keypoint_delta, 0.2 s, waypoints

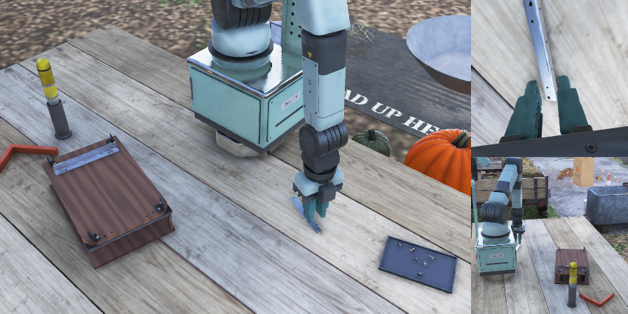R 169 833 764, 2 100 1, 91 -2 42, 21. Camera 871, -1 66 75, 100 1 0

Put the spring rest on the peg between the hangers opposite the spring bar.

R502515496496500498504500502
